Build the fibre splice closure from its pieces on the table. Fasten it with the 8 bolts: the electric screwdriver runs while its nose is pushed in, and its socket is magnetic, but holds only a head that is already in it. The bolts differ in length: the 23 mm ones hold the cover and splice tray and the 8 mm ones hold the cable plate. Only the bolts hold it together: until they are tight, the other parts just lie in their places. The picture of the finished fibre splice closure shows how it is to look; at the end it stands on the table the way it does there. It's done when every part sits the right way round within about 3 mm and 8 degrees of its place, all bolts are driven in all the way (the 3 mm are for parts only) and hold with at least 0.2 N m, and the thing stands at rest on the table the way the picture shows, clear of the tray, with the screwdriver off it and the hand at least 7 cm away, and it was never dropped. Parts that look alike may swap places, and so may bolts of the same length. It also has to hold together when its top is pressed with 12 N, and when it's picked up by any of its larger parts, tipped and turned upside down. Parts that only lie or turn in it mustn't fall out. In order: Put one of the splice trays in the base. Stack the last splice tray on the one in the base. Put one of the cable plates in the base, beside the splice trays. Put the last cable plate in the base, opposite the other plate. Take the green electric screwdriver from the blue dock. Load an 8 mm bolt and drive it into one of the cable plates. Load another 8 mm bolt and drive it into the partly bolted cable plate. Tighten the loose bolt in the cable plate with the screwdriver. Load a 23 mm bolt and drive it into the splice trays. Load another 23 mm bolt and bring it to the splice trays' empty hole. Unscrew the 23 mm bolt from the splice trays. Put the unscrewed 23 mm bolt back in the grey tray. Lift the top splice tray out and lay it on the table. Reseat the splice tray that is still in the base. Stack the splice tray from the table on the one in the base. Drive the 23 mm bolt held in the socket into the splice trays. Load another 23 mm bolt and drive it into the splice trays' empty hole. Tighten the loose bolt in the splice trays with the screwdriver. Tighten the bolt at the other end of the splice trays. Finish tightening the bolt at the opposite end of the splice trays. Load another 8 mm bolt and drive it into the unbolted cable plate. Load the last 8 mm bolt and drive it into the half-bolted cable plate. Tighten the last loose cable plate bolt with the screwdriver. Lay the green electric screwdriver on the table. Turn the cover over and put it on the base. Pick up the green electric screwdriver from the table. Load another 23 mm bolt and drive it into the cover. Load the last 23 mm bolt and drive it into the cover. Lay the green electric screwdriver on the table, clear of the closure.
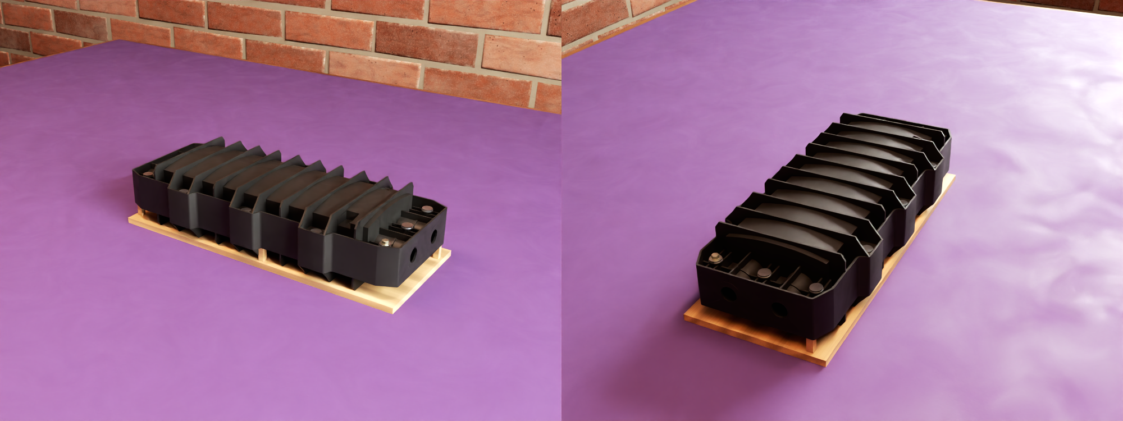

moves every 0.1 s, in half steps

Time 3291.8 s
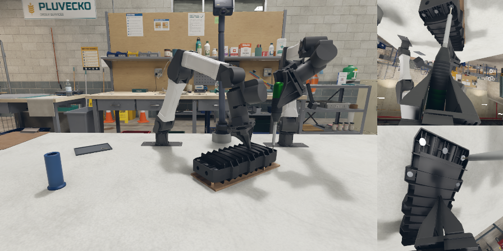C513 R557553421526595485588470464002 L577520426419559495509504400035

hold
hold
hold
hold
hold
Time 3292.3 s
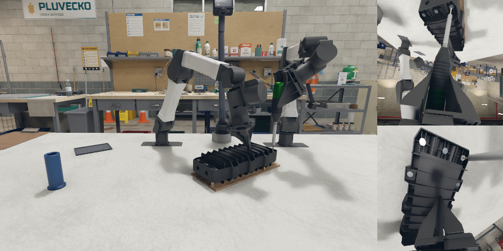C513 R557553421526595485588470464002 L577520426419559495509504400035

hold
hold
hold
hold
hold
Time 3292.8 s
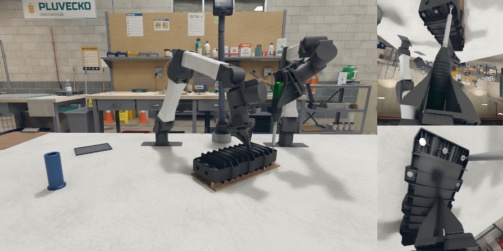C513 R557553421526595485588470464002 L577520426419559495509504400035

hold
hold
hold
hold
hold
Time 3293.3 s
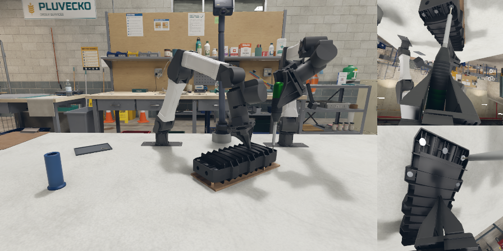C513 R557553421526595485588470464002 L577520426419559495509504400035

hold
hold
hold
hold
hold
